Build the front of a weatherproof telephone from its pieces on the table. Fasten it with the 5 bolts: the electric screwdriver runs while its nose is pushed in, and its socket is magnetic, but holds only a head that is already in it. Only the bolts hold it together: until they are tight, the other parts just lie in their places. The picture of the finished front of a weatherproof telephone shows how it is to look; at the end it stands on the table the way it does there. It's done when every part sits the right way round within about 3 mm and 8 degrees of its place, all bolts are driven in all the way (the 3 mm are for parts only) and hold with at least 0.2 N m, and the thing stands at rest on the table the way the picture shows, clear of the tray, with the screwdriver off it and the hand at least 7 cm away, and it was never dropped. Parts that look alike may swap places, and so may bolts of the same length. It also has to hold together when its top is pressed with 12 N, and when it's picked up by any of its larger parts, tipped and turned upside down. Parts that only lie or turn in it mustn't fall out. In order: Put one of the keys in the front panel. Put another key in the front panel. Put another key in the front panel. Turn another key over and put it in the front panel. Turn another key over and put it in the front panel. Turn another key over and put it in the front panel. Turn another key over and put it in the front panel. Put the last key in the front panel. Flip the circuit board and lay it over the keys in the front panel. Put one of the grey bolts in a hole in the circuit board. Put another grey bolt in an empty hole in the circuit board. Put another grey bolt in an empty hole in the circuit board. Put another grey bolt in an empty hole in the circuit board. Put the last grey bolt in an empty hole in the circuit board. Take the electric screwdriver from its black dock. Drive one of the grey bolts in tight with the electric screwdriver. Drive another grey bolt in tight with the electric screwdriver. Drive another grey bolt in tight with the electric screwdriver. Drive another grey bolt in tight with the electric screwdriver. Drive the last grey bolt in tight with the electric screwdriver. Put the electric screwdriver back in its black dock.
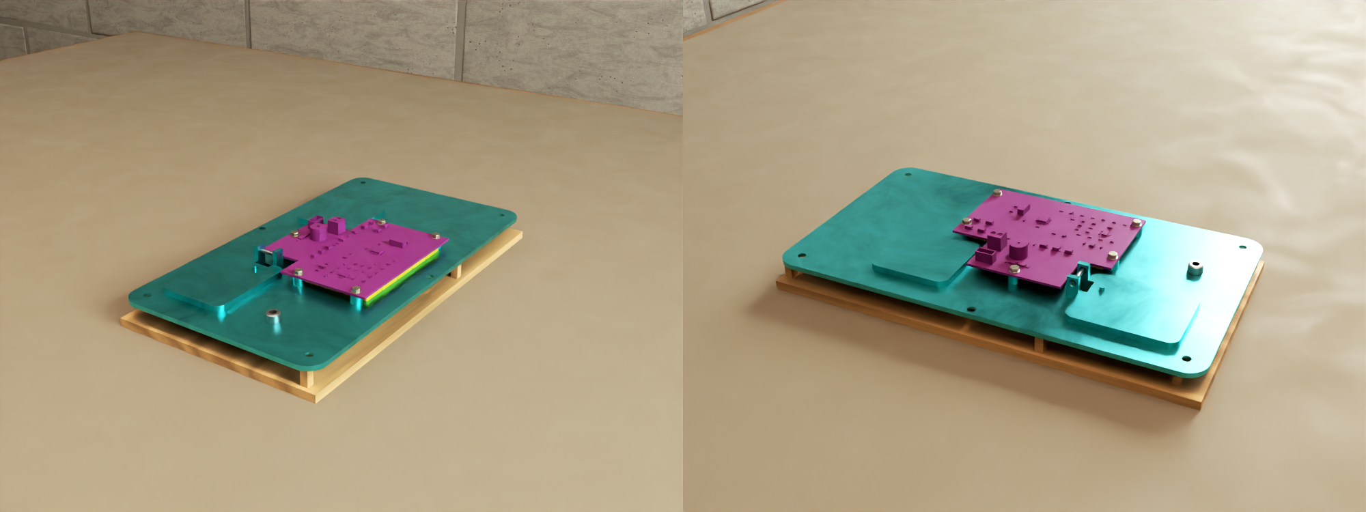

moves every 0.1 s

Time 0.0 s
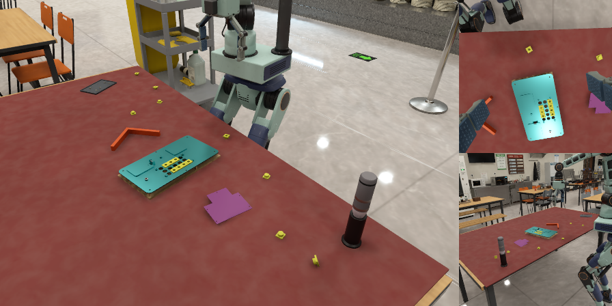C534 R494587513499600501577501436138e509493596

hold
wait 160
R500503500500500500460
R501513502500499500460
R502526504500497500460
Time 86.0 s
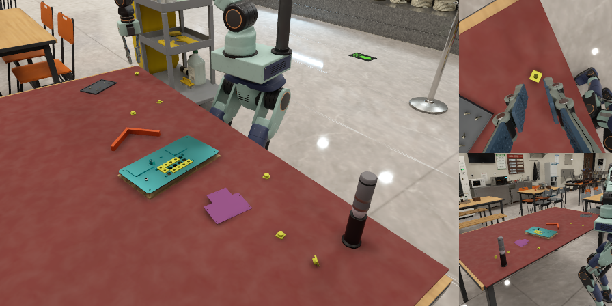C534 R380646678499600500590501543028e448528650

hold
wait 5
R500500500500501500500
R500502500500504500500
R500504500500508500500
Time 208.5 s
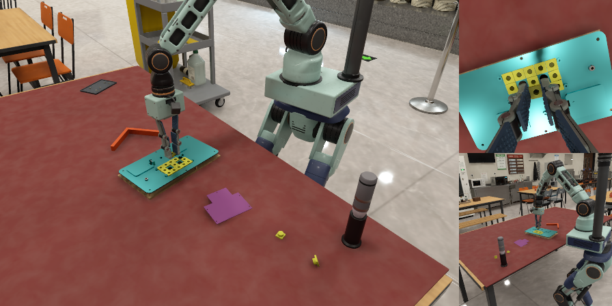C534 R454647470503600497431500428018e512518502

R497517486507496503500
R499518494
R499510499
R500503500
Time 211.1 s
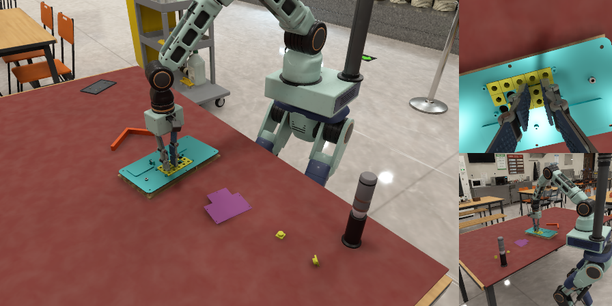C534 R452655467500600501432501426018e511525494

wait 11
R500501500
hold
R501502500
hold
hold
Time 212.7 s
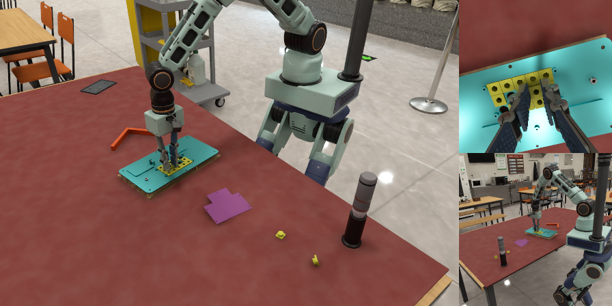C534 R452656467501600501432501426018e511525494

R500501500
hold
R500502499
R500502500
hold
hold
hold
R500501500
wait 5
Re502502496
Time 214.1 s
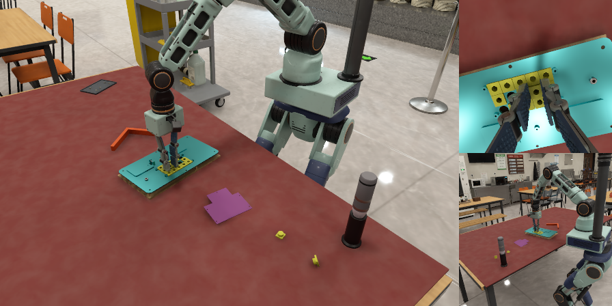C534 R452656467501600501432501426018e511525494

hold
hold
hold
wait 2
R500500500500500500514
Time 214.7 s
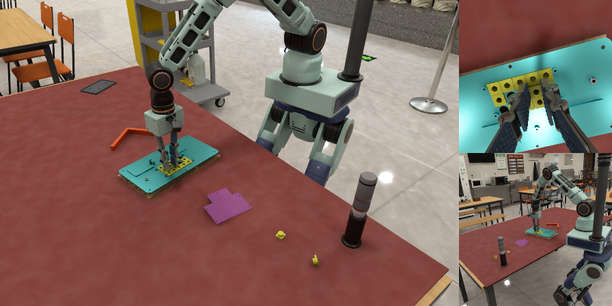C534 R452656467501600501432501426018e511525493

R501500500500500500505
hold
hold
R500500500
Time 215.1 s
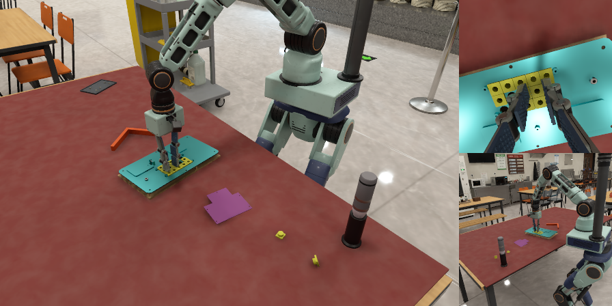C534 R453656467501600501432501426024e511525493

R500495500
R499488500
R499485500
R499487499
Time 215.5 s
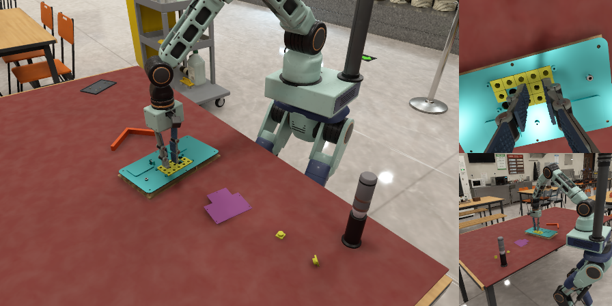C534 R453652467501600501432501426023e513523494

R499492499
R500497500
hold
hold
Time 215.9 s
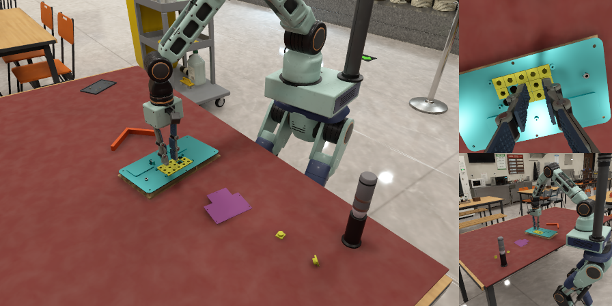C534 R452649467501600501432501426024e514522495

hold
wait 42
R503498498500499499500
R508493493498499497500
R516492487495499494500
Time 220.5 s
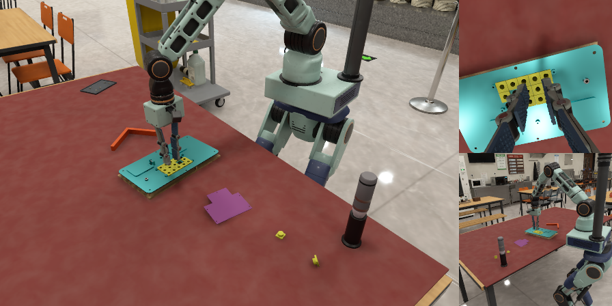C534 R455647465504600498433501426024e514521495

R526495481492499491500
R532500475490499488500
R533501472490499487500
R533501471490499487500
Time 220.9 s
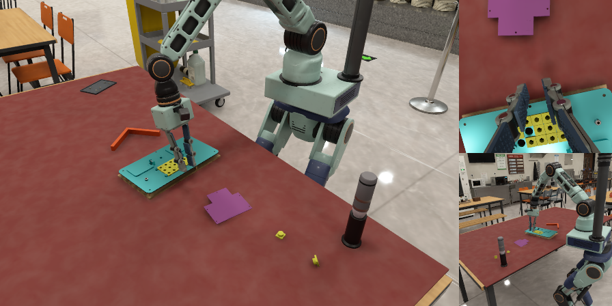C534 R468647454521597485434502424024e511521499

R534501470489498487500
R535502472489498486505
R535503474489499486500
R534504474489499487500
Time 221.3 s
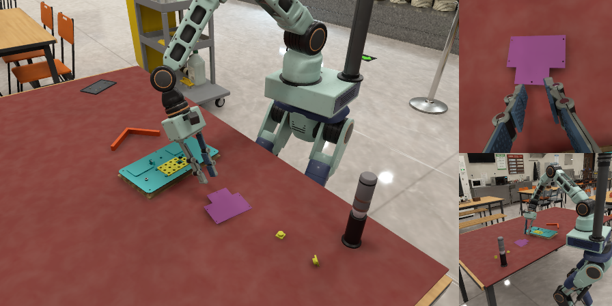C534 R484648442540587471437503423028e506524501

R534503471489499487500
R535503469489498487500
R535503471489498487500
R536504472489499487500
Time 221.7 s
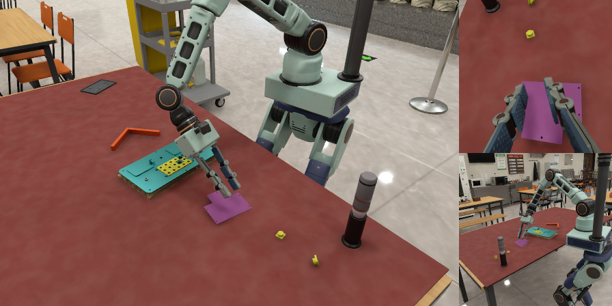C534 R499649429557572459440503420029e500531500

R535504471489499487500
R536504469489499487500
R538503469489499486500
R538503470489499487500
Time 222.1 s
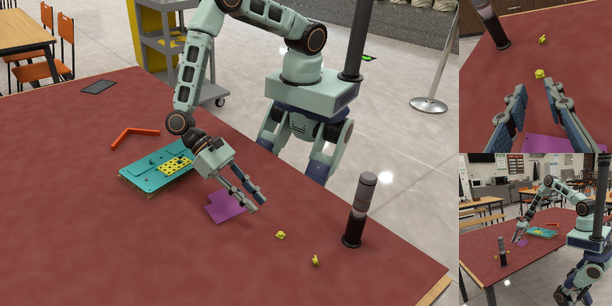C534 R515650415570552451442502419029e494543498

R534506471489499488500
R526510477492500490500
R514516488495500494500
R506515496
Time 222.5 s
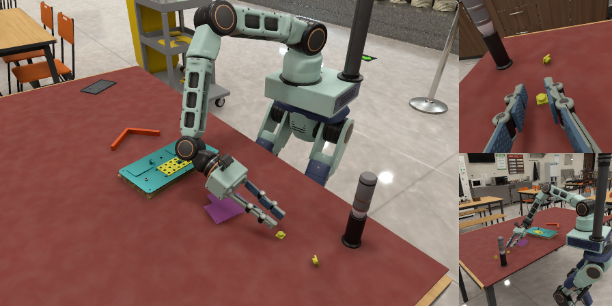C534 R525656407576538447443500418029e490557494

hold
R500502500
hold
hold
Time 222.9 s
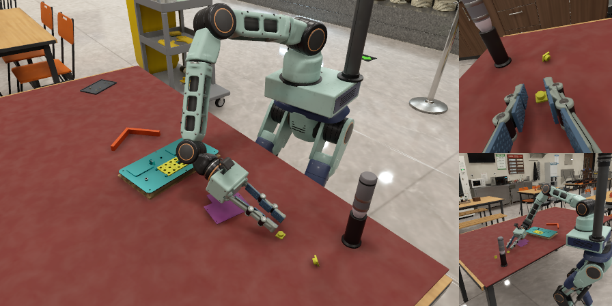C534 R525657407576538447443500418029e489559494

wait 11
R500500499
R500501497
R500503496500501500500
R501504497
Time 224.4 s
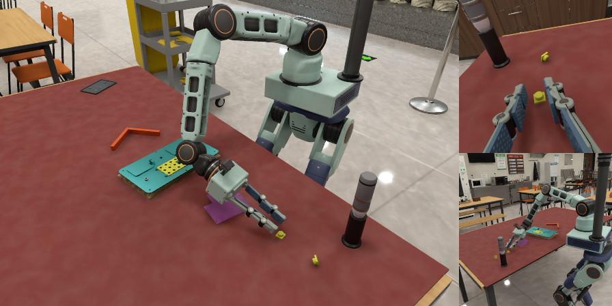C534 R525657406576538446442500418029e489560493

R502504498
R502504499
R502504499500501500500
R501504499
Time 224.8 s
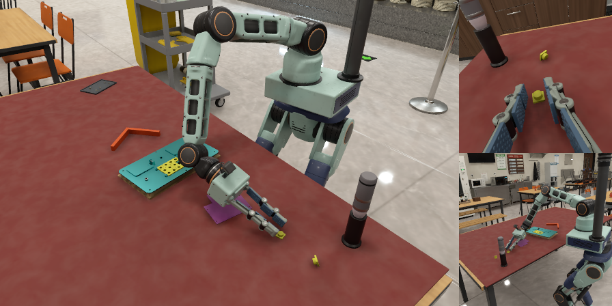C534 R526659406575538446441500419029e489561493

R501504499
R501505500
R501505500
R500505500
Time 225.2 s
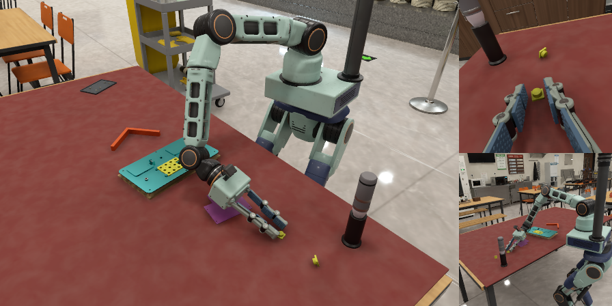C534 R526661405575538445441500419028e489563493

R500504500
R500504500
R500504500
R500500500
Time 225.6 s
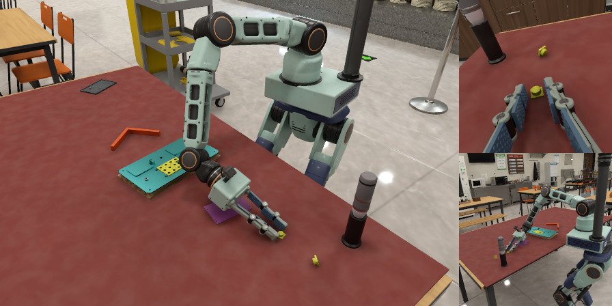C534 R526662405575537445441500419029e489564492

hold
hold
hold
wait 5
R500500500500500500484
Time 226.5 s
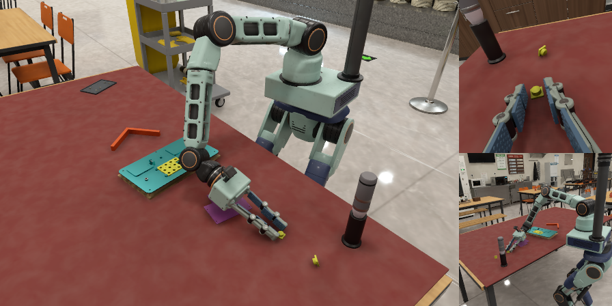C534 R526662405575538445441500419029e489564492

hold
hold
hold
hold
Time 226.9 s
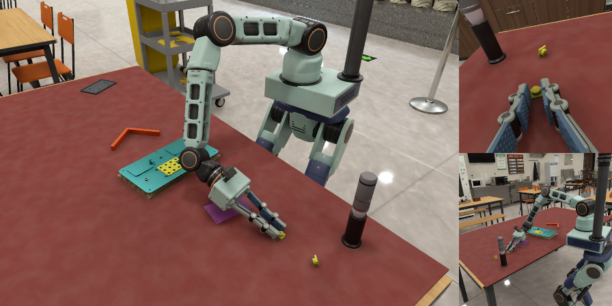C534 R526662405575537445441500419018e489564492

hold
hold
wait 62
R499492502501500500500
R499481506502501501500
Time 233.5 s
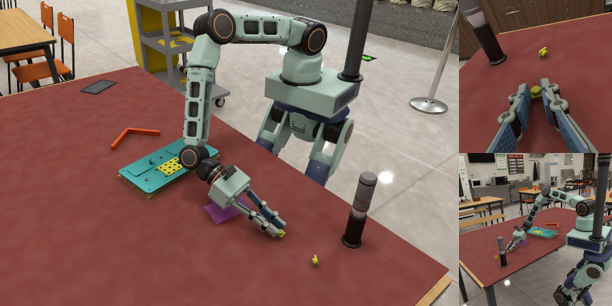C534 R526660406575538445441501419018e489562493

R496481519506501503500
R492487534511501505500
R490493543513502507500
R490495547514502507500
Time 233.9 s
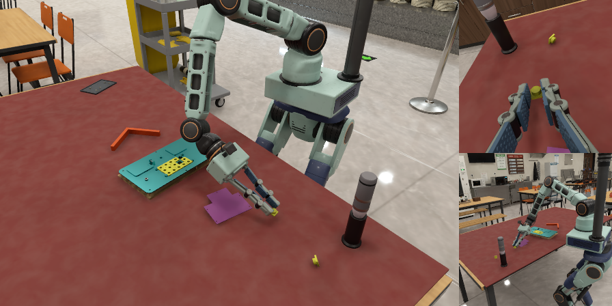C534 R523654421569553450437508422018e492545498

R490497548515502507500
R489498547515502507500
R489497547515502507500
R489495546515501507500
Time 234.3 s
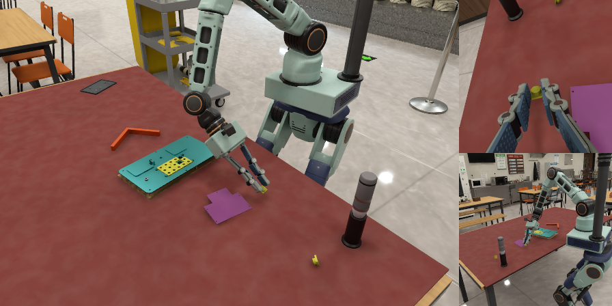C534 R518653442560569460433517428018e500529504

R489495546516502507500
R489497545516502507500
R486498544515502508500
R483498543515502509500
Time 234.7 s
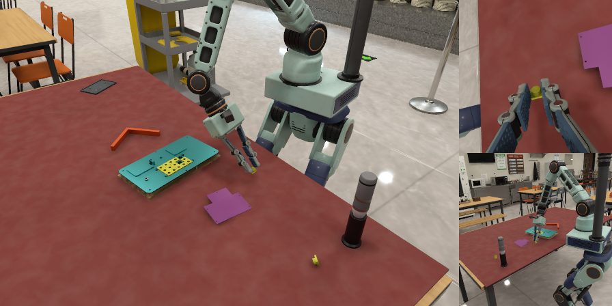C534 R512651462550583475427524436018e510517506

R481498543516503509500
R481499544516503509500
R480500543516503510500
R479500542515504510500
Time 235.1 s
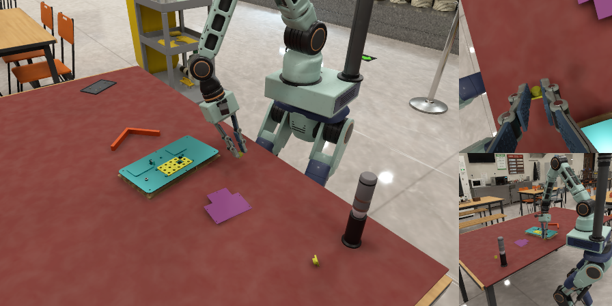C534 R504651480536593492420527446018e519511507

R477501540515504510500
R475502539515504511500
R473503538515504511500
R471502536515504511500
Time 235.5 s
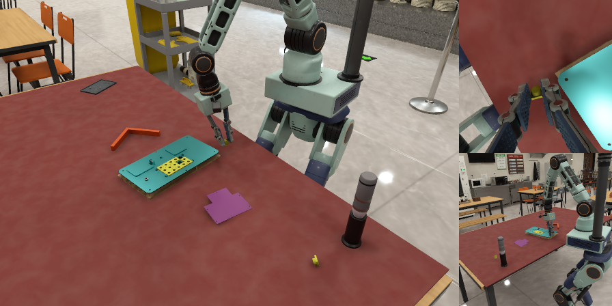C534 R493652497522597510413524457018e524509504

R470503533514504512500
R471504531514504512500
R472505531514504512500
R471504530514504512500
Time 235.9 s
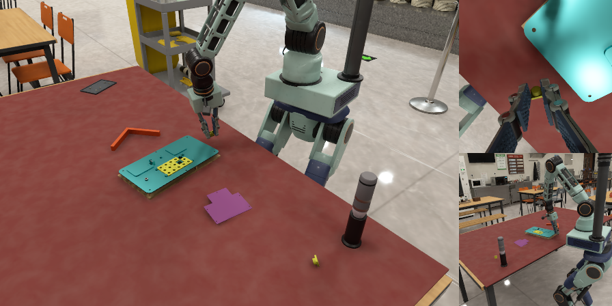C534 R480653511507596528407516467018e526513497

R470503530514504512500
R470503530514504512500
R470505529513504512500
R471506527512503512500
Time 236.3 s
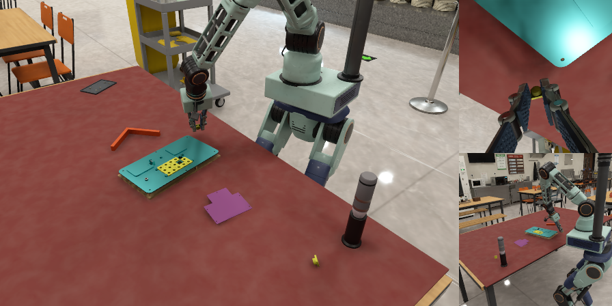C534 R468655524494589546403506476018e526522485

R478510519509502509500
R488514511505501505500
R495514505
R499510501
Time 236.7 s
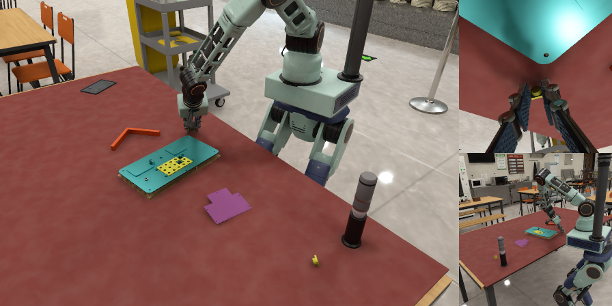C534 R463661529489585552403501478018e524532478

R500505500
R500502500
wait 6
R500501500500500500515
R500501500500500500511
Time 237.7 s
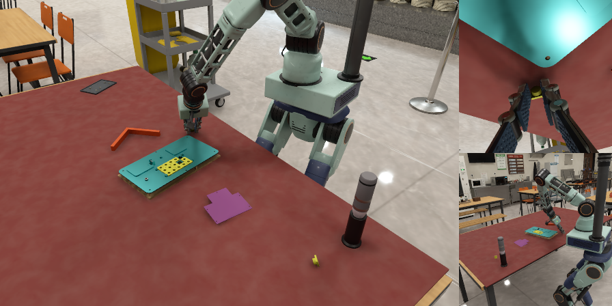C534 R463661529489585552403501478019e524533477

hold
R499500500
R499499501499500500500
R500496502495500499500
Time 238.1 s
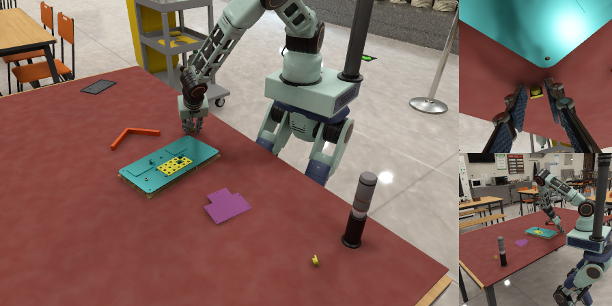C534 R463661529489585551403501477029e524532477

R500494502490500497500
R500495503486500496500
R500497504484500496500
R499498504482500496500
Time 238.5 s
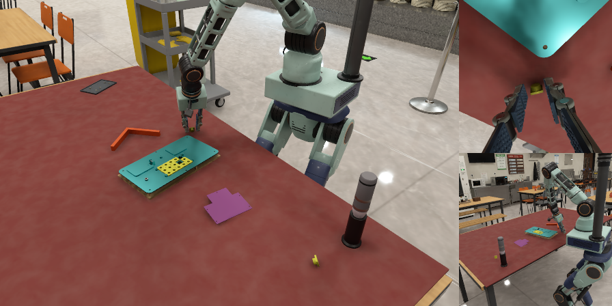C534 R463659530493594534403501477029e516520494

R499499503482500496500
R499498504482500496500
R499498504482500495500
R499499505481501495500
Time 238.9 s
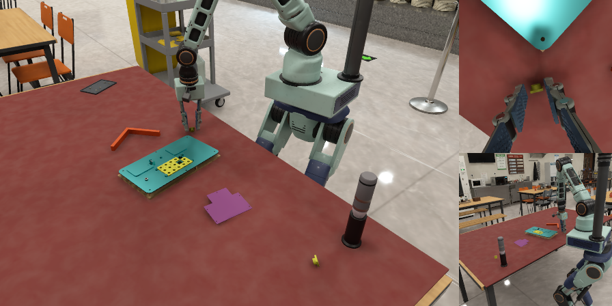C534 R463658532499600508403501477029e508513521

R499499504481501496500
R498499505481500496500
R499499504482500496500
R500500503481500496500
